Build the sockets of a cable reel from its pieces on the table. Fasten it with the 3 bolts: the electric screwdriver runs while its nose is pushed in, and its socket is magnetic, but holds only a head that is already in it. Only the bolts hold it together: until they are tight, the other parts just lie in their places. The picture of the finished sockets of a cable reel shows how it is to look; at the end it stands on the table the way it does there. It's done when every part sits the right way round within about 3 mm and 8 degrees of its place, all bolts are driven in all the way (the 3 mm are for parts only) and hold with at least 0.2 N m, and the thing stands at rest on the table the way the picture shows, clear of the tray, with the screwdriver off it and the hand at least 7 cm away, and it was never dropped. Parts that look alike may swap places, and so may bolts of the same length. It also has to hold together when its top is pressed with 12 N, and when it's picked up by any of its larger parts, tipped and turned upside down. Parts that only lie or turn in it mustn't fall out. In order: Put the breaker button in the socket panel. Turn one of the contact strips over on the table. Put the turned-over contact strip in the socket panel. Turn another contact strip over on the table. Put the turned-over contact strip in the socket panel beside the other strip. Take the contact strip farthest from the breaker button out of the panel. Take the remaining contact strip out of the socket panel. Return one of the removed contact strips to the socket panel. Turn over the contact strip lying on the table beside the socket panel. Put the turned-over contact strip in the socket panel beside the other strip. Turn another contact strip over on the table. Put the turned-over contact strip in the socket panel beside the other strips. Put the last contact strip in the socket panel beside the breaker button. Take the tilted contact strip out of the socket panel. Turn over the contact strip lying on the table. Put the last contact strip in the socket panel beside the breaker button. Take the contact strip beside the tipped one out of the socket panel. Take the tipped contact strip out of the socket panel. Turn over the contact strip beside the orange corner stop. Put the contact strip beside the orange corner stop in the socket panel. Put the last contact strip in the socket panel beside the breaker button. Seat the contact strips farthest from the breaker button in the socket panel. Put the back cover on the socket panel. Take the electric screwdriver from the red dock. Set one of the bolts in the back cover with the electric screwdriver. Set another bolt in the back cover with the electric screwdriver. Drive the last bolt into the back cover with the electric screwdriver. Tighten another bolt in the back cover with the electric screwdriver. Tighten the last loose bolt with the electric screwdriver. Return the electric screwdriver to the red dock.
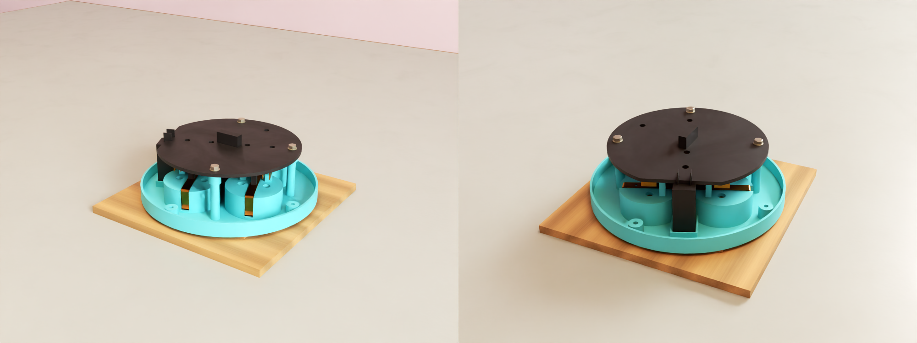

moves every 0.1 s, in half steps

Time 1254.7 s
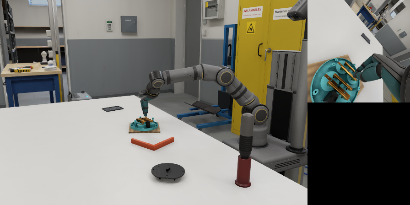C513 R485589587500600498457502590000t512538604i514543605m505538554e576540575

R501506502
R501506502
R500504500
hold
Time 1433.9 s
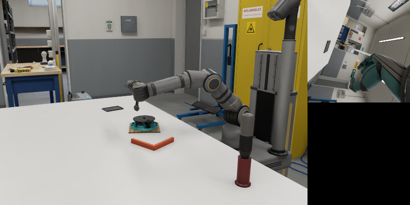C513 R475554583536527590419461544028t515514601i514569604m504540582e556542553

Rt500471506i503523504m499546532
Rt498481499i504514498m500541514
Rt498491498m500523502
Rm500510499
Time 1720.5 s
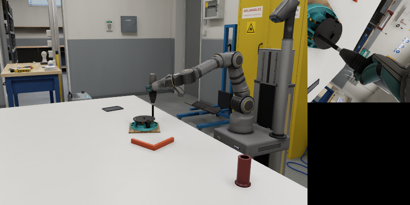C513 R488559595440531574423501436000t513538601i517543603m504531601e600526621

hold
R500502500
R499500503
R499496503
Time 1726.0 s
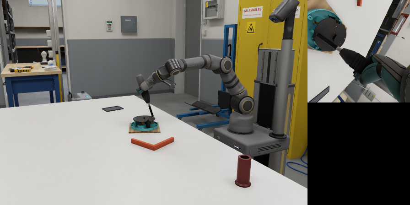C513 R477562596454551573427525436000t514538601i517543603m504531601e584533619

R481508501500500483500
R487506501499500487500
R494500500
R498496501
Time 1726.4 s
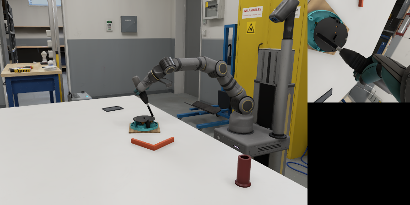C513 R475564596458555573429531436000t514538601i517543603m504531601e579538618

R500492500
R500490500
R500488500
R500486500
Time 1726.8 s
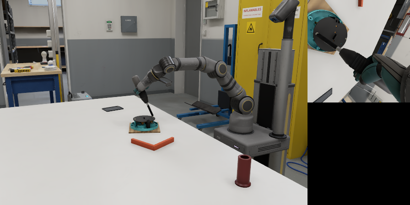C513 R475563596459555573429531436000t514538601i517543603m504531601e579538618

R502480499
R502474499
R502472499
R500474500
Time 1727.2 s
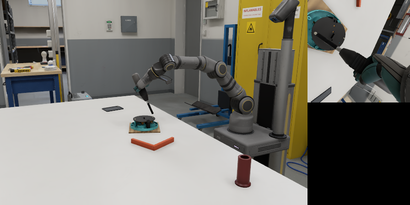C513 R475560596458555573429531436000t514538601i517543603m504531601e579538617

R500482500
hold
hold
R501496502
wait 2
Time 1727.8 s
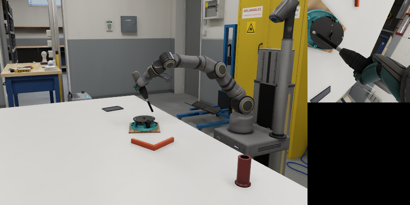C513 R475558596458555573429531436000t514538601i517543603m504531601e578539617

hold
hold
hold
hold
hold
hold
hold
hold
hold
hold
hold
hold
hold
hold
hold
hold
hold
hold
hold
hold
hold
hold
Rt505528483
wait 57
R503490501
R503474501
R504464500
R504464500
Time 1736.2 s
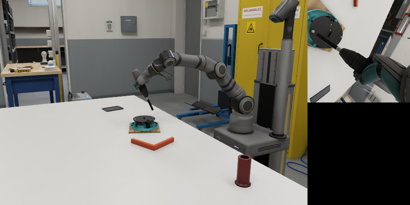C513 R475555596458555573429531436000t513538601i517543603m504531601e578539616

R505472502
hold
hold
hold
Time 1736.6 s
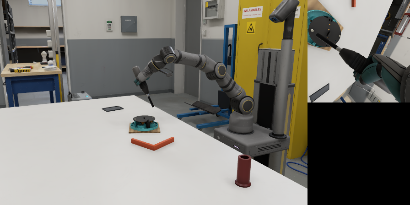C513 R475552596458555573429531436000t513538601i517543603m504531601e577540616

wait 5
B501498500
B504493500
B508484501
B513474501
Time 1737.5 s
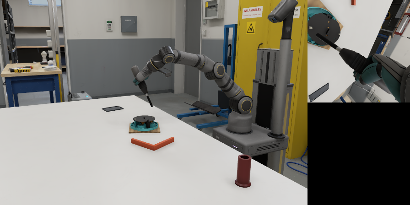C513 R473552597458554573429531436000t513538601i517543603m504531601e575540618

R497498503 B518465501
B523458501
B526451502
B529445502
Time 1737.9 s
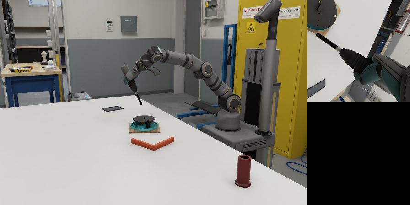C513 R458552609458555573429531436000t513538601i517543603m504531601e560540630

B531441502
B532439502
B533437503
B533437503
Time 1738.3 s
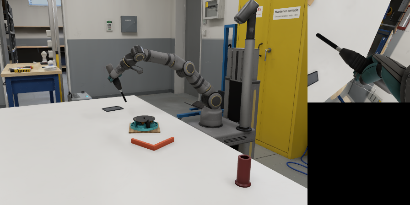C513 R436552626458555572430531436000t513538601i517543603m504531601e538540647

B532439502
B530442502
B528446502
B525452502
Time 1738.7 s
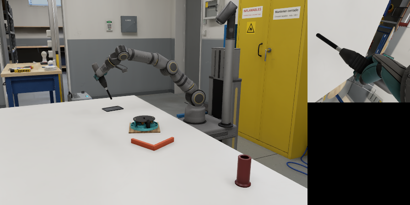C513 R415552642457555572430531435000t513538601i517543603m504531601e516540664

B522459501
B517467501
B513475501
B508485501
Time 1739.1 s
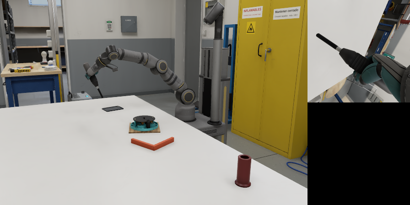C513 R402552652457555572431531435000t513538601i517543603m504531601e504540674

hold
hold
hold
hold
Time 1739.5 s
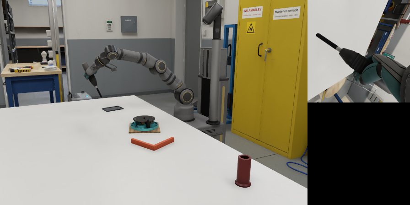C513 R401552652457555572431531435000t513538601i517543603m504531601e502540675

R501498502
hold
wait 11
R507498506500504500500
R515500516502510504500
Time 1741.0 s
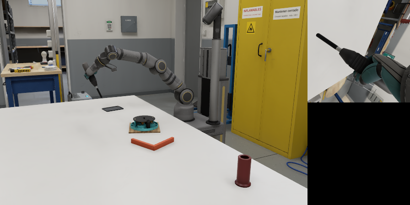C513 R401552653457554572430531436000t513538601i517543603m504531601e503540675

R531500528503518507500
R546500544505526513500
R561502559509534516500
R570504571510542520500
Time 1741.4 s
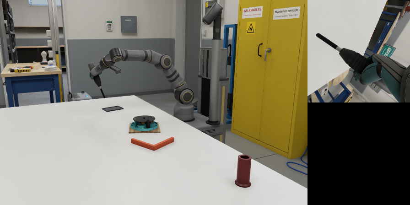C513 R409552661465548580419527448000t513538601i517543603m504531601e510533678

R578506581511548521500
R582506585512550523500
R583506587512550523500
R582508585512550523500
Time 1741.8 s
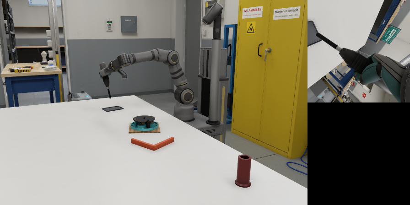C513 R423553675483539591405517474000t513538601i517543603m504531601e522527681

R579512582512552523500
R577516579513550521500
R565530564512544519500t506528483
R547544546508534514500
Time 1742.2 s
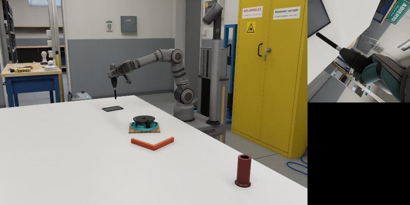C513 R436557688503531595400506501000t513538601i517543603m504531601e528525683

R525550524505524511500
R510544509502516506500
R503530501
hold
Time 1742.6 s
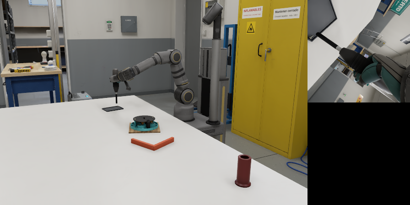C513 R438564690510530595401502510000t514538601i517543603m504531601e525525682

hold
hold
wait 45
R503500507
R505502517501500502500
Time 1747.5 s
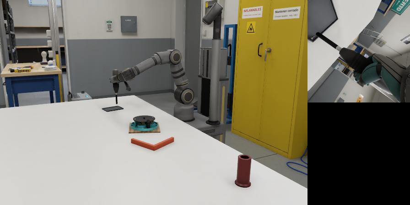C513 R438564690510530595401502510000t514538601i517543603m504531601e525525681

R509506529
R509512533503500501500
R507514527
R502516516
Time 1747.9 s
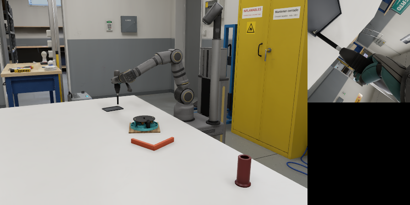C513 R440566695510528596401501510000t514538601i517543603m504531601e527525683

hold
R501506502
hold
hold
hold
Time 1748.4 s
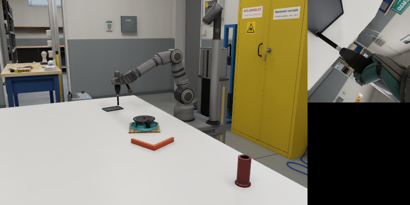C513 R440568696510528596401501510000t514538601i517543603m504531601e527525683

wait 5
R498500501
R498502501
R498504501
R500504500
R500504500
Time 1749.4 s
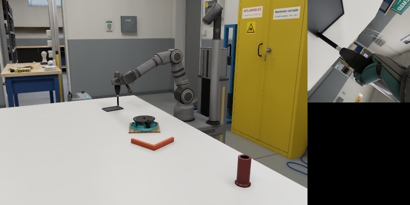C513 R440568696510528596401501510000t514538601i517543603m504531601e527525683

hold
hold
R497500499
R494500496
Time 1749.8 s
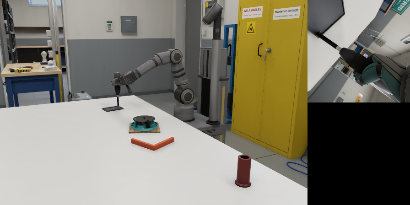C513 R440569696510528596401501510000t514538601i517543603m504531601e526525683

R486500493498498501500
R480500489
R478500487
R477500486
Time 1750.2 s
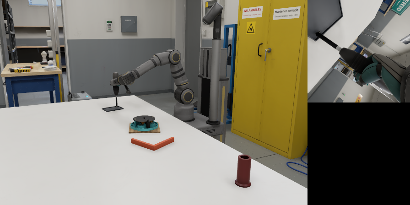C513 R437569694509528596400501509000t513538601i517543603m504531601e524526682

R478500487
R477500486500498500500
R478500487
R478498487
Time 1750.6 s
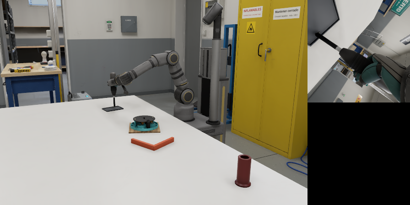C513 R433569692509528596400501509000t513538601i517543603m504531601e521527680

R478498487
R477498486
R477500486500498500500
R477498486
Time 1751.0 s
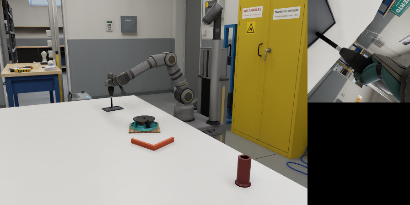C513 R429569689509528596400501509000t513538601i517543603m504531601e518529678

R478498487
R478498487498498501500
R478498487
R478498487
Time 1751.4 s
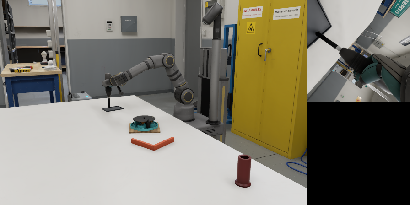C513 R426569687508528596400501508000t513538601i517543603m504531601e515531677

R478500489
R481498495
R481498501500498500500
R484498509
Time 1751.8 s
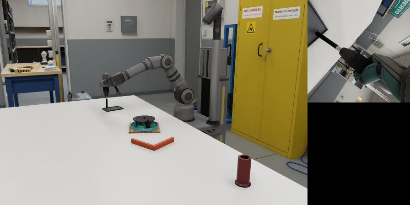C513 R422569686507528596400501507000t513538601i517543603m504531601e512532676

R487498510
hold
R496500502
hold
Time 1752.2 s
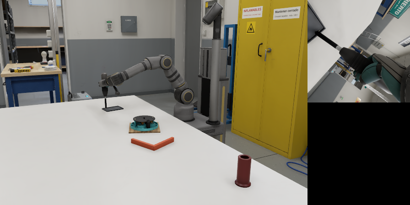C513 R421569687507528596400501507000t513538601i517543603m504531601e511533676

hold
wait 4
Re510500481
hold
hold
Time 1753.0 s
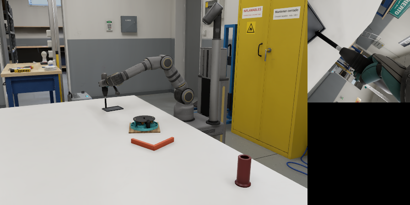C513 R421569687507528596400501507000t513538601i517543603m504531601e512533674

hold
hold
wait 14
R503494501499502503500
R507484506496502506500
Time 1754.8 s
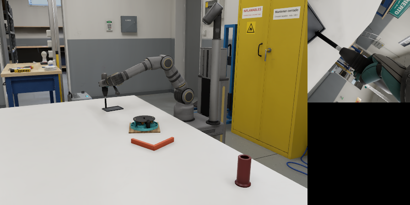C513 R421569687507528596400501507000t514538601i517543603m504531601e513533673

R520482511492508516500
R542490519483514533500
R562504525474522547500
R575518526468526554500
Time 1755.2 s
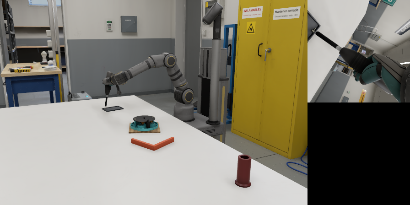C513 R428569690508539592403483516000t513538601i517543603m504531601e517530676

R578530522467528557500
R578538518467528557500
R577546514468528558500
R571550510466528559500
